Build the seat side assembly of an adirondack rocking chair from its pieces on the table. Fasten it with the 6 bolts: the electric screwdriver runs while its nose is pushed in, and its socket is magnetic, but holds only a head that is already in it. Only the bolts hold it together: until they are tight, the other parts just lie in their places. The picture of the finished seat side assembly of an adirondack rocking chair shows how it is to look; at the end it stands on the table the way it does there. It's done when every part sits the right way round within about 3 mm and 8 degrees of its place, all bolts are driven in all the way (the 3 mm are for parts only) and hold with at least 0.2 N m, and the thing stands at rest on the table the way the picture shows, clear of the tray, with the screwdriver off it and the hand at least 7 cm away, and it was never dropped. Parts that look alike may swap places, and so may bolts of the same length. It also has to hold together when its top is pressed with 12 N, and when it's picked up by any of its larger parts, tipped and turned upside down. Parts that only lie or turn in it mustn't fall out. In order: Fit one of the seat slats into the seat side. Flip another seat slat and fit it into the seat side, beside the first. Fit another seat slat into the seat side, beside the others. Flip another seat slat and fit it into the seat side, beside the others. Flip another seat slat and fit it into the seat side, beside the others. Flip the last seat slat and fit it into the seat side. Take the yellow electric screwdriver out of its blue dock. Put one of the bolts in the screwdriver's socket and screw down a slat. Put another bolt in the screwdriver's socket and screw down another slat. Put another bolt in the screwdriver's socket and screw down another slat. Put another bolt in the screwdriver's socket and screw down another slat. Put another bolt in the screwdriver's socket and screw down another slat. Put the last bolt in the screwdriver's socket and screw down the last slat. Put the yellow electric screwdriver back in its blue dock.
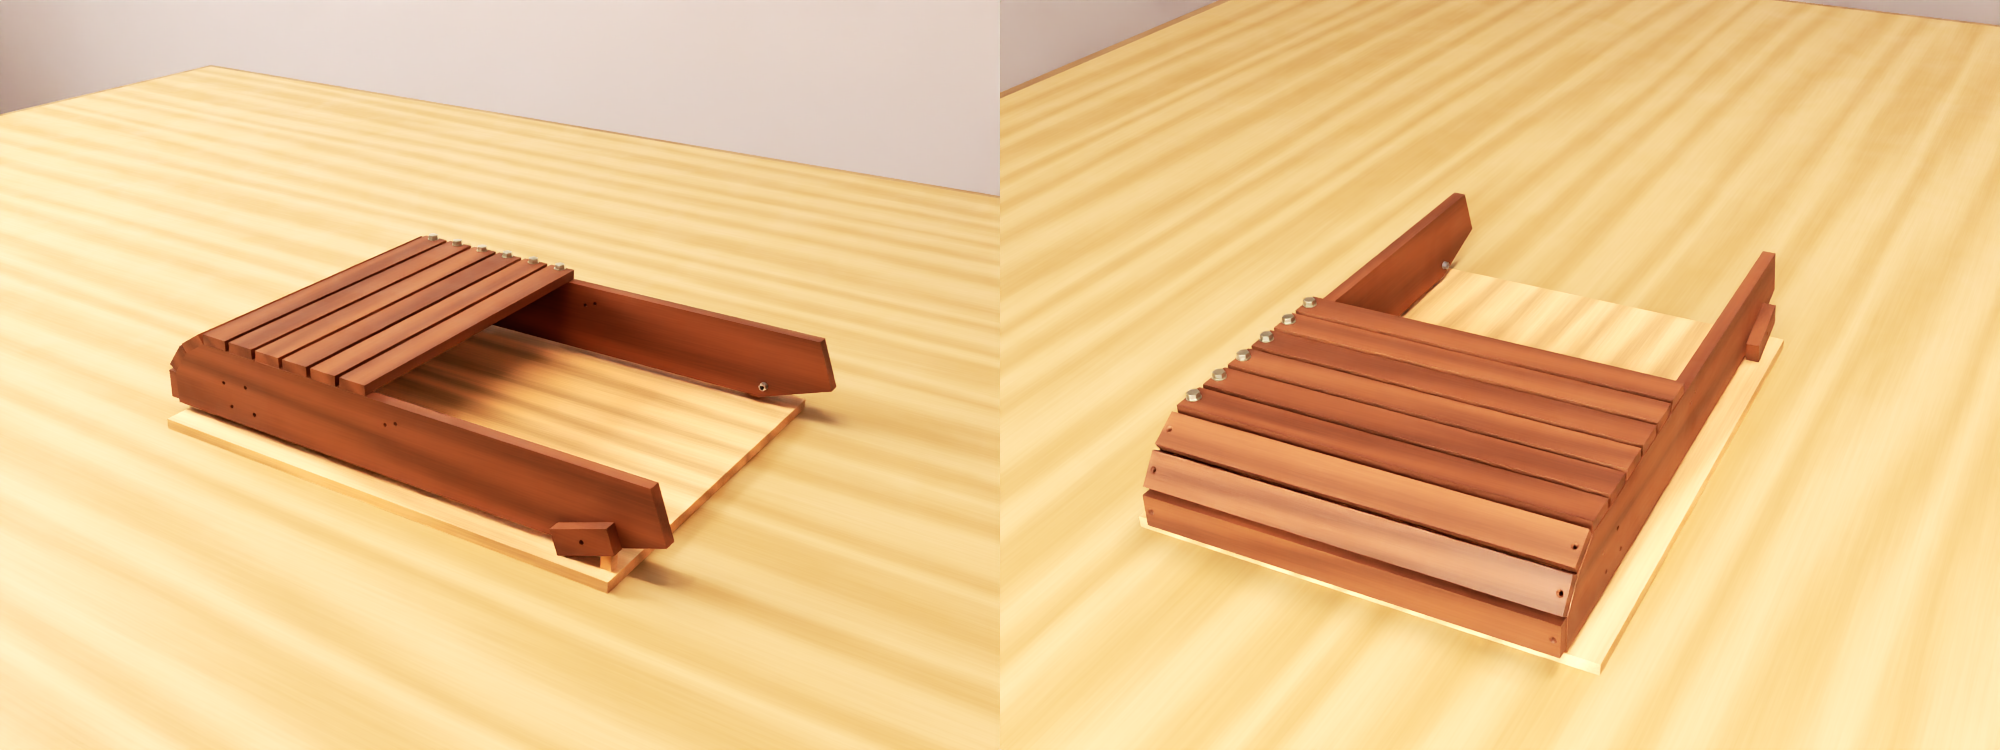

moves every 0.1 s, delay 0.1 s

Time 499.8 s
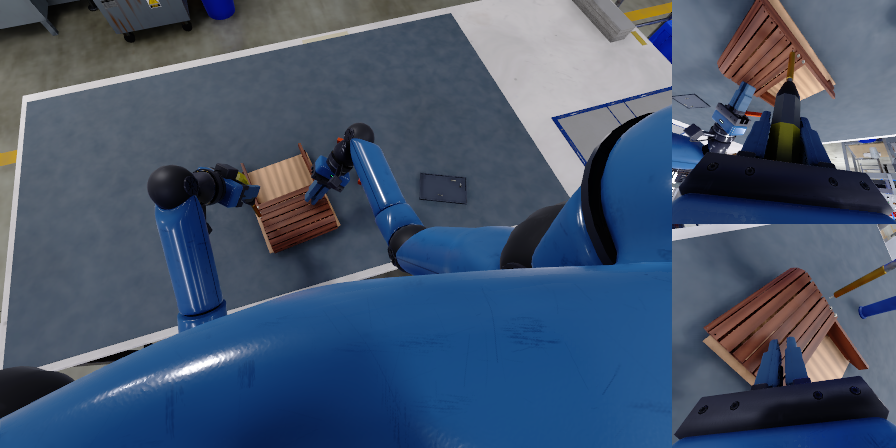C568 R482700350443574464418445517011e540643296 L449662340525585547412500548038e445649243

hold
hold
hold
hold
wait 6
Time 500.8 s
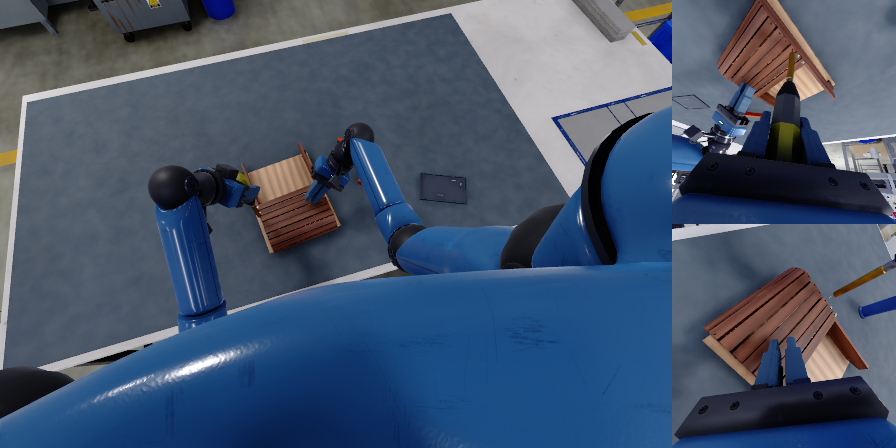C568 R482700350443574464418446518011e540643296 L449662340525585547412500548038e445649243

hold
hold
hold
hold
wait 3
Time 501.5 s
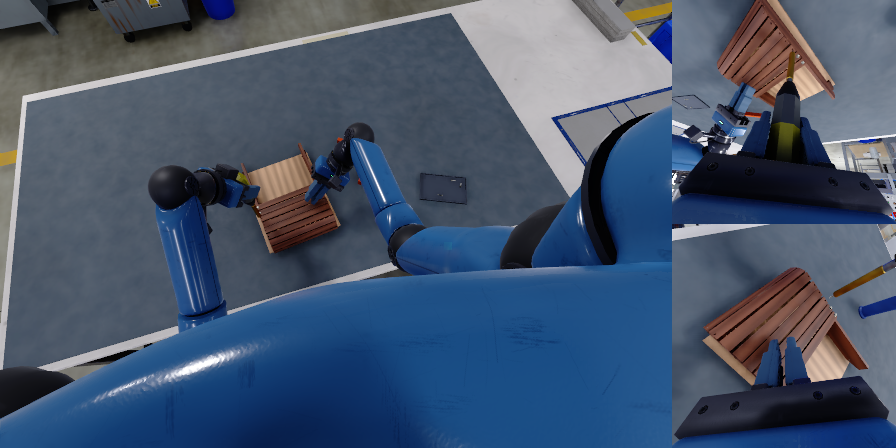C568 R482700350443574464418446518011e540643296 L449662340525585547412500548038e445649243

hold
hold
hold
hold
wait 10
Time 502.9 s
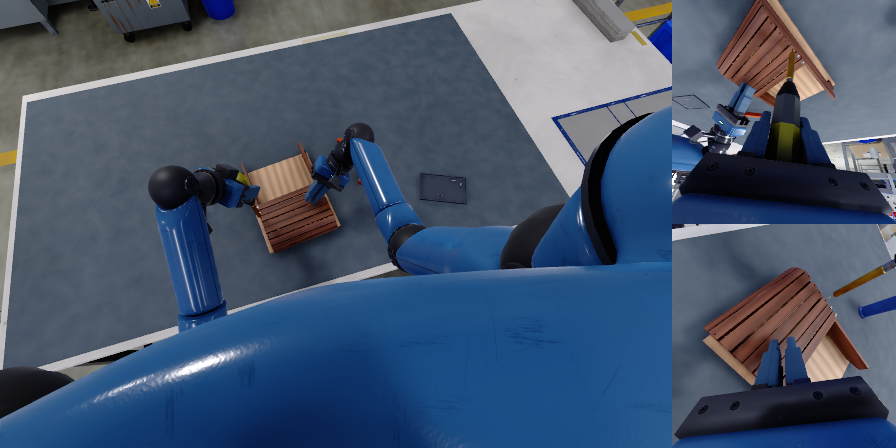C568 R482700350443574464418446518011e540643296 L449662340525585547412500548038e445649243

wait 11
L501500500
L501502501
L501503500
L500503499
